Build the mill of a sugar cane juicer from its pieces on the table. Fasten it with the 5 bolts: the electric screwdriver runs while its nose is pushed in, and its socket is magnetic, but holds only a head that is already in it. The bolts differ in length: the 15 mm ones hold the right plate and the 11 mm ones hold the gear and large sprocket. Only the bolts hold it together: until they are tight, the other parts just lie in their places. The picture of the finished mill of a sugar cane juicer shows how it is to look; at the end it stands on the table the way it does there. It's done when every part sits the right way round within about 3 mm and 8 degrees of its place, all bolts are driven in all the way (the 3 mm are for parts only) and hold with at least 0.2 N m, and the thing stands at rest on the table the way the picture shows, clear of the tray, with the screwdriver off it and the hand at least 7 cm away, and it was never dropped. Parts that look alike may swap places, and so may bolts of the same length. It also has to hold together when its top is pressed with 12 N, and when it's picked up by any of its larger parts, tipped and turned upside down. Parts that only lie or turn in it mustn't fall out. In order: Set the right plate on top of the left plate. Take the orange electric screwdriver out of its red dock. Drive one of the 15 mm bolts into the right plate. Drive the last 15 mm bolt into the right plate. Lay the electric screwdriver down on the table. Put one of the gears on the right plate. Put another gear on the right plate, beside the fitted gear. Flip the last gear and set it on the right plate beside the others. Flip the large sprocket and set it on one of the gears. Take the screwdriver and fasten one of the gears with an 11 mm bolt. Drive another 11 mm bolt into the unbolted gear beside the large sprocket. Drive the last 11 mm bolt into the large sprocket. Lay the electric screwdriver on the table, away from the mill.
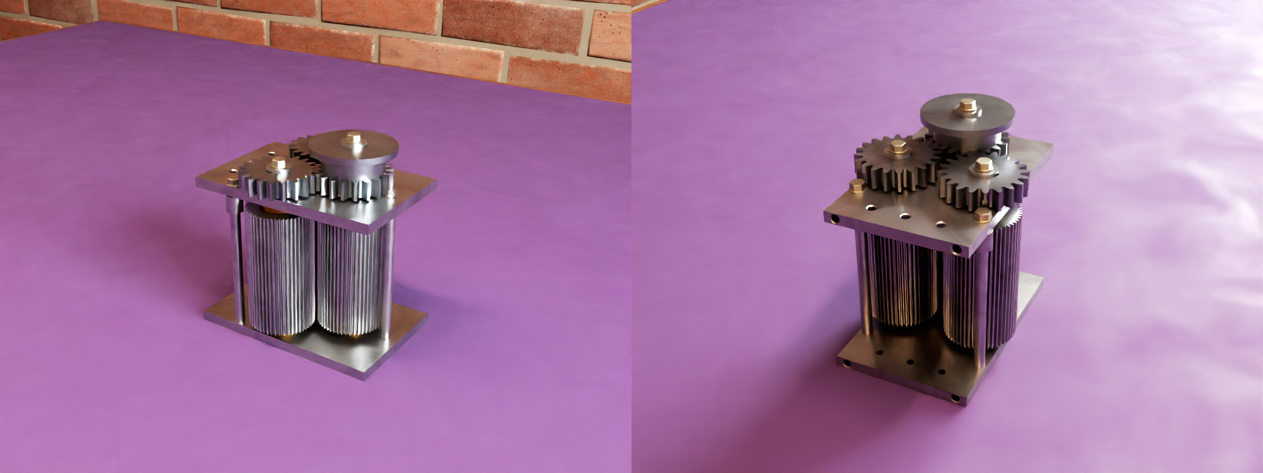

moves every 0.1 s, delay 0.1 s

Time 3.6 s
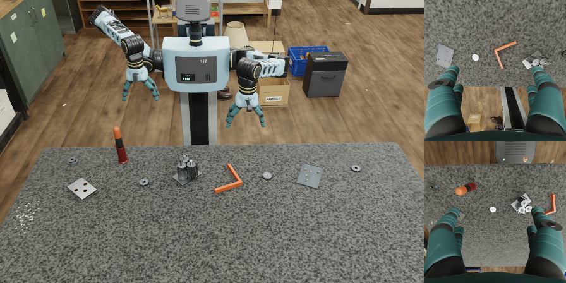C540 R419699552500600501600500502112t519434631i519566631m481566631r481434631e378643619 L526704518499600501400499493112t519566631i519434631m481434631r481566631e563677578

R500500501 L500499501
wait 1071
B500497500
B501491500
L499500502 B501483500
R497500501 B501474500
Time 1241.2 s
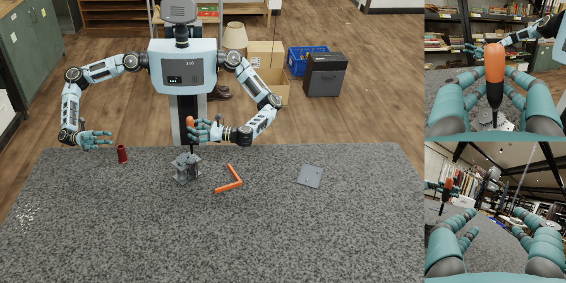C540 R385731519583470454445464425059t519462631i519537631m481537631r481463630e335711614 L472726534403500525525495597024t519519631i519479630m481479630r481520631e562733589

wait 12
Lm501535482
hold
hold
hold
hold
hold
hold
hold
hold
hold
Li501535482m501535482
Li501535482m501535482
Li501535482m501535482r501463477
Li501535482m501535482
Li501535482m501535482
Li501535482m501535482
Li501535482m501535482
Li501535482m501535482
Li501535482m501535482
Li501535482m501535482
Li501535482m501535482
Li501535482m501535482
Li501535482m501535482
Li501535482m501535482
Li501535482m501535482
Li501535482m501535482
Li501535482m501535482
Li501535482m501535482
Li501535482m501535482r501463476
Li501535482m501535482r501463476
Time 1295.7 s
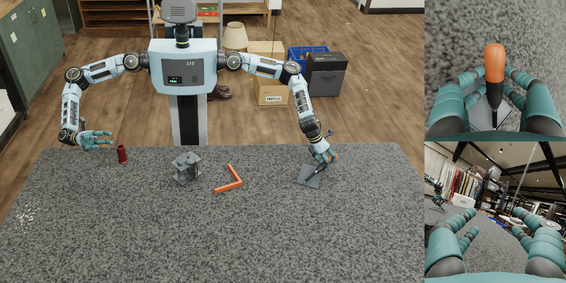C540 R385731519583470454445464425059t519462631i519537631m481537631r481463630e335711614 L624778539549586485541462417024t519519631i519479630m481479631r481519630e586708620

L498497500i499536481m499537479r499465480
L500495501i499536481m499537479r499465480
L502495502i499536481m499537479r499465480
L505495504i499536481m499537479r499465480
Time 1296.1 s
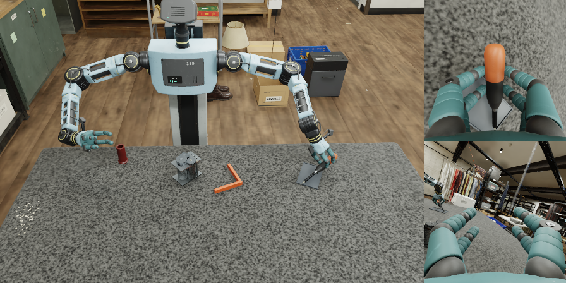C540 R385731519583470454445464425059t519462631i519537631m481537631r481463630e335711614 L623778538549586485541462417024t519519631i519479630m481479631r481519630e586708619

L508495506i499536481m499537479r499465480
L510494508i499536481m499537479r499465480
L511493508i499536481m499537479r499465480
L509493508i499536481m499537479r499465480
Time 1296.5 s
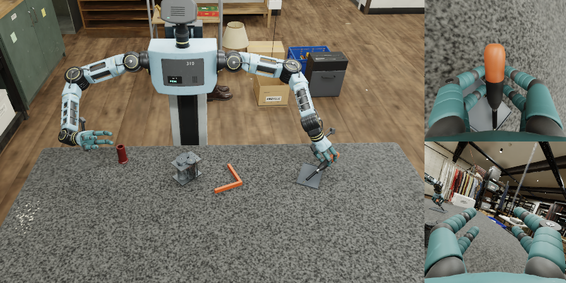C540 R385731519583470454445464425059t519462631i519537631m481537631r481463630e335711614 L626777540549586485541462417024t519519631i519479630m481479631r481519630e587706620

L507494506i499536481m499537479r499465480
Li499536481m499537479r499465480
L502497503i499536481m499537479r499465480
Li499536481m499537479r499465480
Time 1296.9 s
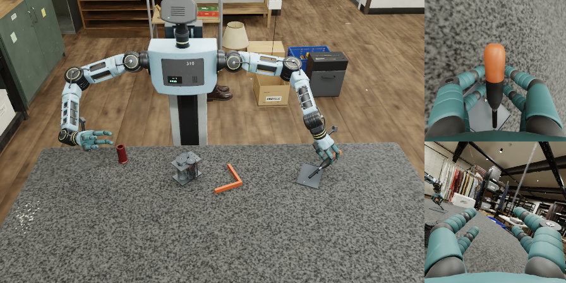C540 R385731519583470454445464425059t519462631i519537631m481537631r481463630e335711614 L629775542549586485541462417024t519519631i519479630m481479631r481519630e587703621

Li499536481m499537479r499465480
Li499536481m499537479r499465480
Li499536481m499537479r499465480
Li499536481m499537479r499465480
Li499536481m499537479r499465480
Li499536481m499537479r499465480
Li499536481m499537479r499465480
Li499536481m499537479r499465480
Li499536481m499537479r499465480
Li499536481m499537479r499465480
Li499536481m499537479r499465480
Li499536481m499537479r499465480
Li499536481m499537479r499465480
Li499536481m499537479r499465480
Li499536481m499537479r499465480
Li499536481m499537479r499465480
Li499536481m499537479r499465480
Li499536481m499537479r499465480
Li499536481m499537479r499465480
Li499536481m499537479r499465480
Li499536481m499537479r499465480
Li499536481m499537479r499465480
Li499536481m499537479r499465480
Li499536481m499537479r499465480
Li499536481m499537479r499465480
Lt500476489i499536481m499537478r499465480
Li499536481m499537478r499465480
Li499536481m499537479r499465480
Li499536481m499537479r499465480
Li499536481m499537479r499465480
Li499536481m499537479r499465480
Li499536481m499537479r499465480
Li499536481m499537479r499465480
Li499536481m499537479r499465480
Li499536481m499537479r499465480
Li499536481m499537479r499465480
Li499536481m499537479r499465480
Li499536481m499537479r499465480
Li499536481m499537479r499465480
Li499536481m499537479r499465480
Li499536481m499537479r499465480
Li499536481m499537479r499465480
Li499536481m499537479r499465480
Li499536481m499537479r499465480
Li499536481m499537479r499465480
Li499536481m499537479r499465480
Li499536481m499537479r499465480
Li499536481m499537479r499465480
Li499536481m499537479r499465480
Li499536481m499537479r499465480
Li499536481m499537479r499465480
Li499536481m499537479r499465480
Li499536481m499537479r499465480
Li499536481m499537479r499465480
Li499536481m499537479r499465480
Li499536481m499537479r499465480
Li499536481m499537479r499465480
Li499536481m499537479r499465480
Li499536481m499537479r499465480
Li499536481m499537479r499465480
Li499536481m499537479r499465480
Li499536481m499537479r499465480
Li499536481m499537479r499465480
Li499536481m499537479r499465480
Li499536481m499537479r499465480
Li499536481m499537479r499465480
Li499536481m499537479r499465480
Li499536481m499537479r499465480
Li499536481m499537479r499465480
Li499536481m499537479r499465480
Li499536481m499537479r499465480
Li499536481m499537479r499465480
Li499536481m499537479r499465480
Li499536481m499537479r499465480
Li499536481m499537479r499465480
Li499536481m499537479r499465480
Li499536481m499537479r499465480
Li499536481m499537479r499465480
Li499536481m499537479r499465480
Li499536481m499537479r499465480
Li499536481m499537479r499465480
Li499536481m499537479r499465480
Li499536481m499537479r499465480
Li499536481m499537479r499465480
Li499536481m499537479r499465480
Li499536481m499537479r499465480
Li499536481m499537479r499465480
Li499536481m499537479r499465480
Li499536481m499537479r499465480
L498499500501499500500i499536481m499537479r499465480
L497499500501499501500i499536481m499537479r499465480
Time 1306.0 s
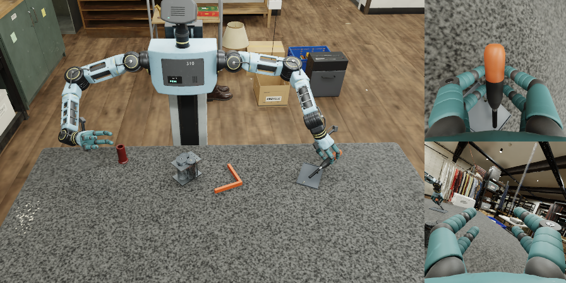C540 R385731519583470454445464425059t519462631i519537631m481537631r481463630e335711614 L629775542549586485541462417024t519519631i519479630m481479631r481519630e587703621

L494500499502498502500i499536481m499537479r499465480
L491501497503497502500i499536481m499537479r499465480
L489502496504497502500i499536481m499537479r499465480
L489502496505497502500i499536481m499537479r499465480
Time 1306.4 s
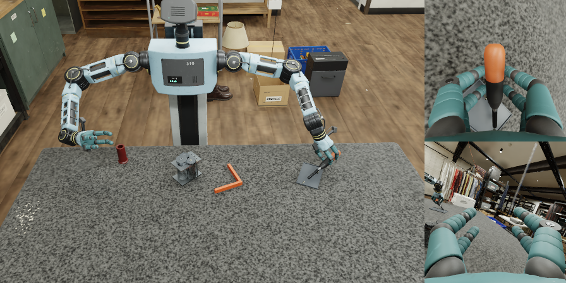C540 R385731519583470454445464425059t519462631i519537631m481537631r481463630e335711614 L627776541548587489544465417024t519519631i519479630m481479631r481519630e587706620

L491502497504497502500i499536481m499537479r499465480
L492501499503497502500i499536481m499537479r499465480
L494500500502498502500i499536481m499537479r499465480
L496500500i499536481m499537479r499465480
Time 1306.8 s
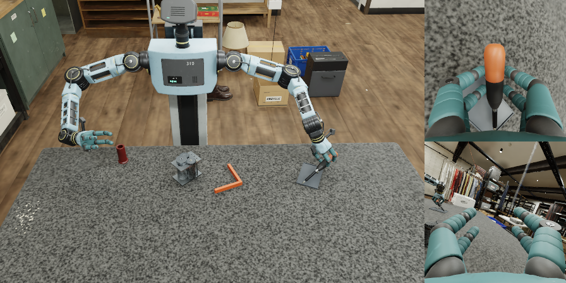C540 R385731519583470454445464425059t519462631i519537631m481537631r481463630e335711614 L624777540546588495547470417024t519519631i519479630m481479631r481519630e585711617

Li499536481m499537479r499465480
L497499500i499536481m499537479r499465480
L497499500i499536481m499537479r499465480
L496499499i499536481m499537479r499465480
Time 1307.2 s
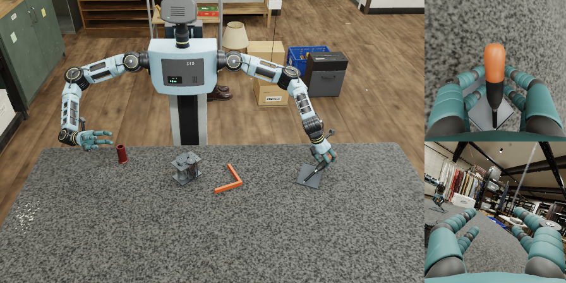C540 R385731519583470454445464425059t519462631i519537631m481537631r481463630e335711614 L623778539545589496548471417024t519519631i519479630m481479631r481519630e585712616

L497500499i499536481m499537479r499465480
Li499536481m499537479r499465480
L498500500500500500500i499536481m499537479r499465480
Li499536481m499537479r499465480
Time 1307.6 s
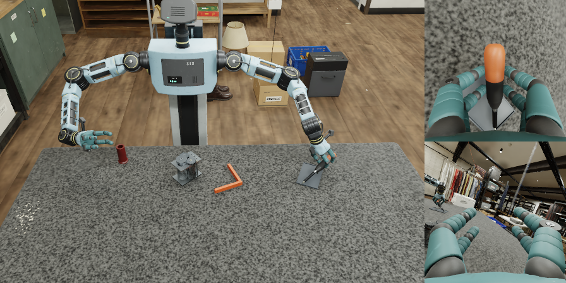C540 R385731519583470454445464425059t519462631i519537631m481537631r481463630e335711614 L622778539545589496548471417024t519519631i519479630m481479631r481519630e585713615

L498499500i499536481m499537479r499465480
L498499500i499536481m499537479r499465480
L498499499i499536481m499537479r499465480
Li499536481m499537478r499465480
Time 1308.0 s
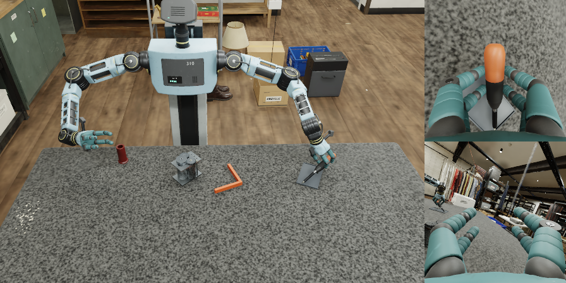C540 R385731519583470454445464425059t519462631i519537631m481537631r481463630e335711614 L622778539546589496548472417024t519519631i519479630m481479631r481519630e584713615

L499497500i499536481m499537479r499465480
L499495501i499536481m499537479r499465480
L501494502i499536481m499537479r499465480
L503495503i499536481m499537479r499465480
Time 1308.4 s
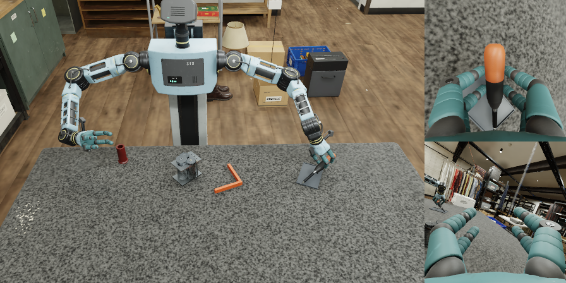C540 R385731519583470454445464425059t519462631i519537631m481537631r481463630e335711614 L622778538545589496548472417024t519519631i519479630m481479631r481519630e584713615

L506495505i499536481m499537479r499465480
L509494507i499536481m499537479r499465480
L510493509i499536481m499537479r499465480
L511492510i499536481m499537479r499465480
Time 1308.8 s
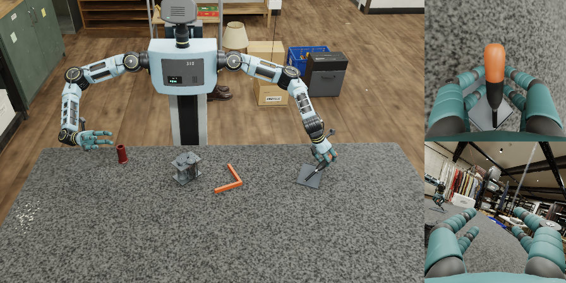C540 R385731519583470454445464425059t519462631i519537631m481537631r481463630e335711614 L625776540545589496548471417024t519519631i519479630m481479631r481519630e585711616

L508494508i499536481m499537479r499465480
L506495506i499536481m499537479r499465480
Li499536481m499537479r499465480
Li499536481m499537479r499465480
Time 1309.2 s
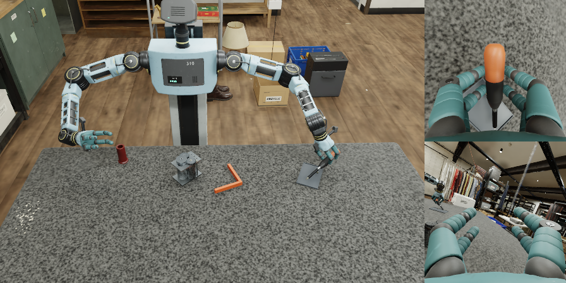C540 R385731519583470454445464425059t519462631i519537631m481537631r481463630e335711614 L627775542545589496548472417024t519519631i519479630m481479631r481519630e586709617

Li499536481m499537479r499465480
Li499536481m499537479r499465480
Li499536481m499537479r499465480
Li499536481m499537479r499465480
Li499536481m499537479r499465480
Li499536481m499537479r499465480
Li499536481m499537479r499465480
Li499536481m499537479r499465480
Li499536481m499537479r499465480
Li499536481m499537479r499465480
Li499536481m499537479r499465480
Li499536481m499537479r499465480
Li499536481m499537479r499465480
Li499536481m499537479r499465480
Li499536481m499537479r499465480
Li499536481m499537479r499465480
Li499536481m499537479r499465480
Li499536481m499537479r499465480
Li499536481m499537479r499465480
Li499536481m499537479r499465480
Li499536481m499537479r499465480
Li499536481m499537479r499465480
Li499536481m499537479r499465480
Li499536481m499537479r499465480
Li499536481m499537479r499465480
Li499536481m499537479r499465480
Li499536481m499537479r499465480
Li499536481m499537479r499465480
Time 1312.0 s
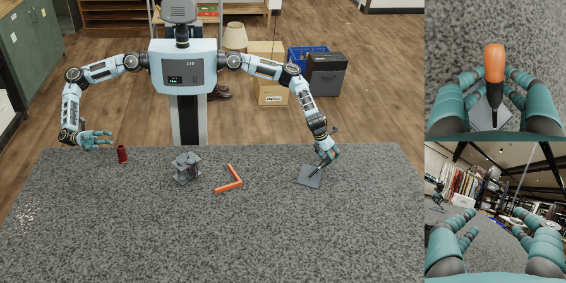C540 R385731519583470454445464425059t519462631i519537631m481537631r481463630e335711614 L627775542546589496548472417024t519519631i519479630m481479631r481519630e586709617

Li499536481m499537479r499465480
Li499536481m499537479r499465480
Li499536481m499537479r499465480
Li499536481m499537479r499465480
Li499536481m499537479r499465480
Li499536481m499537479r499465480
Li499536481m499537479r499465480
Li499536481m499537479r499465480
Li499536481m499537479r499465480
Li499536481m499537479r499465480
Li499536481m499537479r499465480
Li499536481m499537479r499465480
Li499536481m499537479r499465480
Li499536481m499537479r499465480
Li499536481m499537479r499465480
Li499536481m499537479r499465480
Li499536481m499537479r499465480
Li499536481m499537479r499465480
Li499536481m499537479r499465480
Li499536481m499537479r499465480
Li499536481m499537479r499465480
Li499536481m499537479r499465480
Li499536481m499537479r499465480
Li499536481m499537479r499465480
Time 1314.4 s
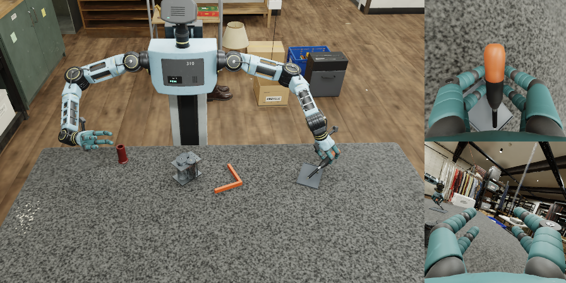C540 R385731519583470454445464425059t519462631i519537631m481537631r481463630e335711614 L627775542546589496548472417024t519519631i519479630m481479631r481519630e586709617

Li499536481m499537479r499465480
Li499536481m499537479r499465480
Li499536481m499537479r499465480
Li499536481m499537479r499465480
Li499536481m499537479r499465480
Li499536481m499537479r499465480
Li499536481m499537479r499465480
Li499536481m499537479r499465480
Li499536481m499537479r499465480
Li499536481m499537479r499465480
Li499536481m499537479r499465480
Li499536481m499537479r499465480
Li499536481m499537479r499465480
Li499536481m499537479r499465480
Li499536481m499537479r499465480
Li499536481m499537479r499465480
Li499536481m499537479r499465480
Li499536481m499537479r499465480
Li499536481m499537479r499465480
Li499536481m499537479r499465480
Li499536481m499537479r499465480
Li499536481m499537479r499465480
Li499536481m499537479r499465480
Li499536481m499537479r499465480
Li499536481m499537479r499465480
Li499536481m499537479r499465480
Li499536481m499537479r499465480
Li499536481m499537479r499465480
Li499536481m499537479r499465480
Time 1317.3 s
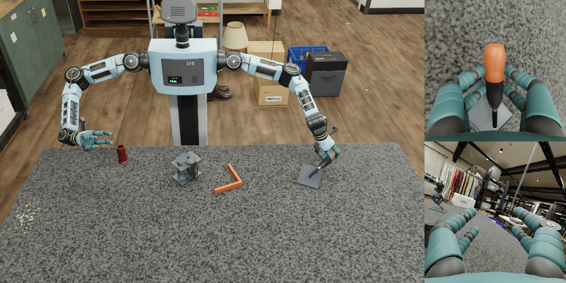C540 R385731519583470454445464425059t519462631i519537631m481537631r481463630e335711614 L627775542546589496548472417024t519519631i519479630m481479631r481519630e586709617

Li499536481m499537479r499465480
Li499536481m499537479r499465480
Li499536481m499537479r499465480
Li499536481m499537479r499465480
Li499536481m499537479r499465480
Li499536481m499537479r499465480
Li499536481m499537479r499465480
Li499536481m499537479r499465480
Li499536481m499537479r499465480
Li499536481m499537479r499465480
Li499536481m499537479r499465480
Li499536481m499537479r499465480
Li499536481m499537479r499465480
Li499536481m499537479r499465480
Li499536481m499537479r499465480
Li499536481m499537479r499465480
Li499536481m499537479r499465480
Li499536481m499537479r499465480
Li499536481m499537479r499465480
Li499536481m499537479r499465480
Li499536481m499537479r499465480
Li499536481m499537479r499465480
Li499536481m499537479r499465480
Li499536481m499537479r499465480
Li499536481m499537479r499465480
Li499536481m499537479r499465480
Li499536481m499537479r499465480
Li499536481m499537479r499465480
Li499536481m499537479r499465480
Li499536481m499537479r499465480
Li499536481m499537479r499465480
Li499536481m499537479r499465480
Li499536481m499537479r499465480
Li499536481m499537479r499465480
Li499536481m499537479r499465480
Li499536481m499537479r499465480
Li499536481m499537479r499465480
Li499536481m499537479r499465480
Li499536481m499537479r499465480
Li499536481m499537479r499465480
Li499536481m499537479r499465480
Li499536481m499537479r499465480
Li499536481m499537479r499465480
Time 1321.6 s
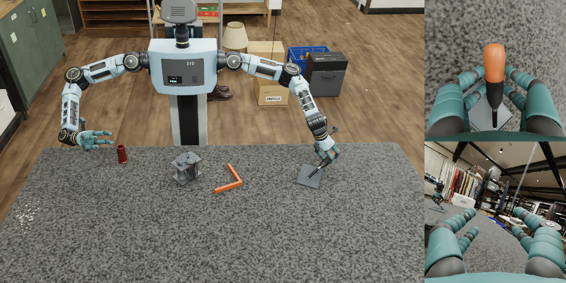C540 R385731519583470454445464425059t519462631i519537631m481537631r481463630e335711614 L627775542546589496548472417024t519519631i519479630m481479631r481519630e586709617

Li499536481m499537479r499465480
Li499536481m499537479r499465480
Li499536481m499537479r499465480
Li499536481m499537479r499465480
Li499536481m499537479r499465480
Li499536481m499537479r499465480
Li499536481m499537479r499465480
Li499536481m499537479r499465480
Li499536481m499537479r499465480
Li499536481m499537479r499465480
Li499536481m499537479r499465480
Li499536481m499537479r499465480
Li499536481m499537479r499465480
Li499536481m499537479r499465480
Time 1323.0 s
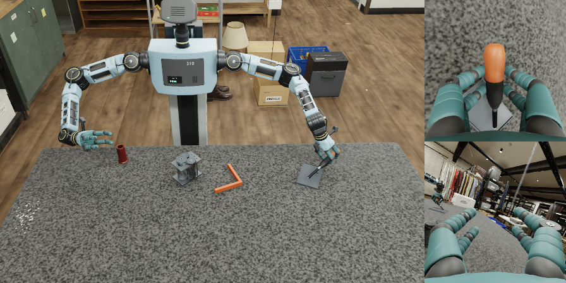C540 R385731519583470454445464425059t519462631i519537631m481537631r481463630e335711614 L627775542546589496548472417024t519519631i519479630m481479631r481519630e586709617

Li499536481m499537479r499465480
Li499536481m499537479r499465480
Li499536481m499537479r499465480
Li499536481m499537479r499465480
Li499536481m499537479r499465480
Li499536481m499537479r499465480
Li499536481m499537479r499465480
Li499536481m499537479r499465480
Li499536481m499537479r499465480
Li499536481m499537479r499465480
Li499536481m499537479r499465480
Li499536481m499537479r499465480
Li499536481m499537479r499465480
Li499536481m499537479r499465480
Li499536481m499537479r499465480
Li499535481m499537479r499465480
Li499535481m499537479r499465480
Li499536481m499537479r499465480
Li499536481m499537479r499465480
Li499536481m499537479r499465480
Li499536481m499537479r499465480
Li499536481m499537479r499465480
Li499536481m499537479r499465480
Li499536481m499537479r499465480
Li499536481m499537479r499465480
Li499536481m499537479r499465480
Li499536481m499537479r499465480
Li499536481m499537479r499465480
Li499535481m499537479r499465480
Li499535481m499537479r499465480
Li499536481m499537479r499465480
Li499536481m499537479r499465480
Li499536481m499537479r499465480
L500496501i499535481m499537479r499465480
L500492501i499535481m499537479r499465480
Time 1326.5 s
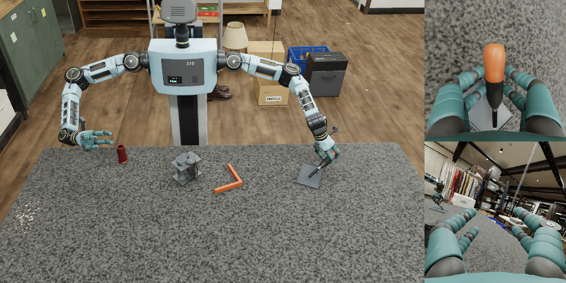C540 R385731519583470454445464425059t519462631i519537631m481537631r481463630e335711614 L627775542546589496548472417024t519519631i519479630m481479631r481519630e586709617

L498484501500499501500i499536481m499537479r499465480
L494476501499497502500i499536481m499537479r499465480
L487472502498493504500i499536481m499537479r499465480
L479473504496489507500i499535481m499537479r499465480
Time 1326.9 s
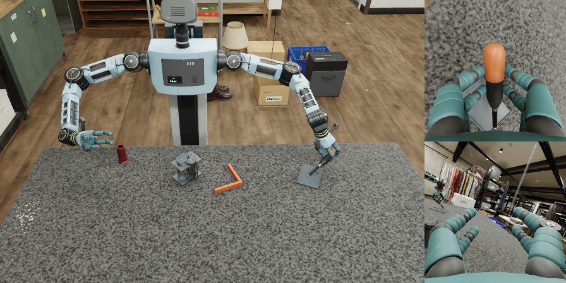C540 R385731519583470454445464425059t519462631i519537631m481537631r481463630e335711614 L626770542544589496550472418024t519519631i519479630m481479631r481519630e586708618

L471476505496485510500i499535481m499537479r499465480
L466478505495483513500i499536481m499537479r499465480
L461481505496481515500i499536481m499537479r499465480
L457484505497481515500i499536481m499537479r499465480
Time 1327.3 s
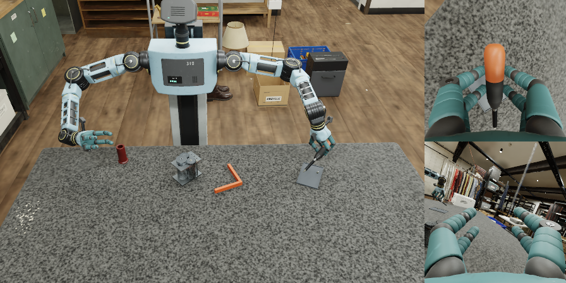C540 R385731519583470454445464425059t519462631i519537631m481537631r481463630e335711614 L617762543535594498566474429024t519519631i519479630m481479631r481519630e587704619

L454485504498481515500i499536481m499537479r499465480
L453485504499481515500i499536481m499537479r499465480
L452485503500480515500i499536481m499537479r499465480
L452486503500480515500i499536481m499537479r499465480
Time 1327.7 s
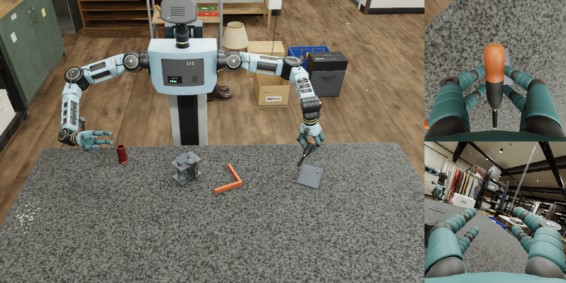C540 R385731519583470454445464425059t519462631i519537631m481537631r481463630e335711614 L601757544519598501583485447024t519519631i519479630m481479631r481519630e587702620

L451487503501480515500i499536481m499537479r499465480
L452487504502479515500i499536481m499537479r499465480
L450486504503479514500i499536481m499537479r499465480
L449485503503479514500i499536481m499537479r499465480
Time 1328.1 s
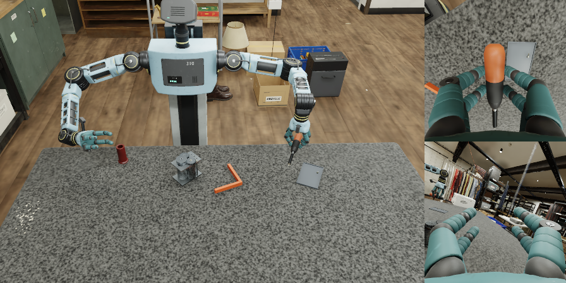C540 R385731519583470454445464425059t519462631i519537631m481537631r481463630e335711614 L585753544501600505595500468024t519519631i519479630m481479631r481519630e587703619

L447484502504480513500i499536481m499537479r499465480
L447483502505480513500i499536481m499537479r499465480
L446482500506479512500i499536481m499537479r499465480
L445481500507479512500i499536481m499537479r499465480
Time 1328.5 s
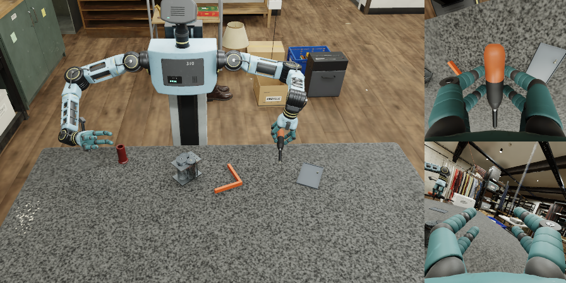C540 R385731519583470454445464425059t519462631i519537631m481537631r481463630e335711614 L567748544486599507599515492024t519519631i519479630m481479631r481519630e586706617

L444482499507479512500i499536481m499537479r499465480e493514482
L444482500508480512500i499536481m499537479r499464480e494508483
L444482501509480512500i499536481m499537479r499464480
L443480503510480511500i499536481m499537479r499464480
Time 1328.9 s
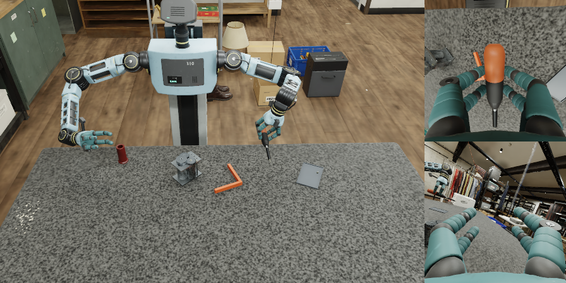C540 R385731519583470454445464425059t519462631i519537631m481537631r481463630e335711614 L546741544469595511594528521024t519519631i519479630m481479631r481519631e584711610

L443479502510481511500i499536481m499537479
L442478501511481511500i499536481m499537479
L443478499512481511500i499536481m499537479
L444480497512482512500i499536481m499537479
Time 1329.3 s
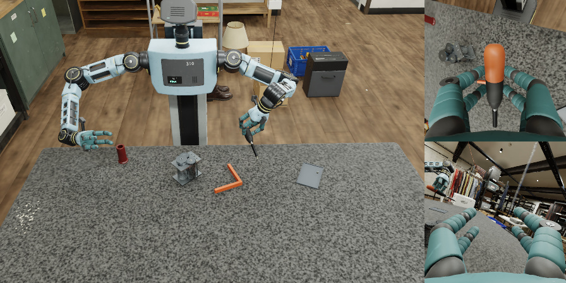C540 R385731519583470454445464425059t519462631i519537631m481537631r481463630e335711614 L529735544457589514584534542024t519519631i519479630m481479631r481519631e581714604

L446481497513482512500i499536481m499537479r499464479
L449482498514483512500i499536481m499537479r499464479
L451482498514484512500i499536481m499537479
L453482499515485512500i499536481m499537479
